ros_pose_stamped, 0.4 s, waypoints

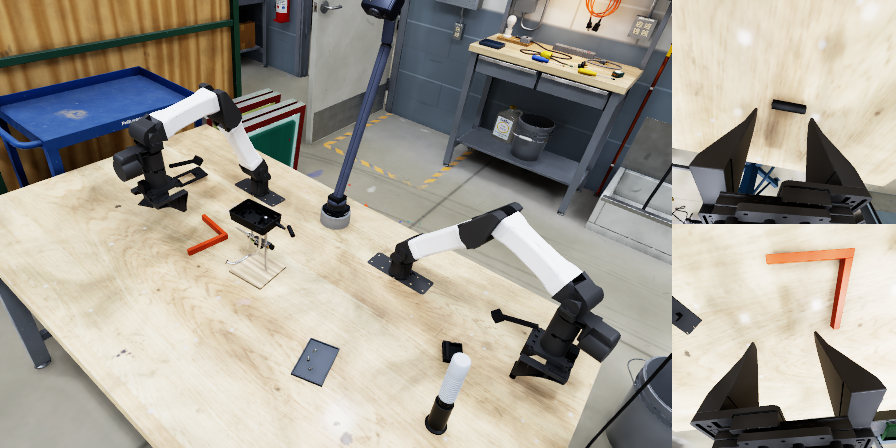R 398 -296 115, -4 1 -100, -2 100 1, 75. L 168 699 46, 2 0 -100, -100 -8 -2, 67. Camera 1019 725 921, -65 -46 -60, -63 77 9
right_pose: {position: {x: 0.3982, y: -0.2961, z: 0.1153}, orientation: {x: 0.010, y: -1.000, z: -0.007, w: 0.022}}
right_gripper: {position: 0.0750}
left_pose: {position: {x: 0.1681, y: 0.6991, z: 0.0456}, orientation: {x: -0.733, y: 0.680, z: -0.006, w: 0.005}}
left_gripper: {position: 0.0667}

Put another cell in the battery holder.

right_pose: {position: {x: 0.3981, y: -0.2961, z: 0.1152}, orientation: {x: 0.010, y: -1.000, z: -0.007, w: 0.022}}
left_pose: {position: {x: 0.1614, y: 0.6982, z: 0.0218}, orientation: {x: -0.734, y: 0.679, z: -0.007, w: 0.005}}
left_gripper: {position: 0.0586}
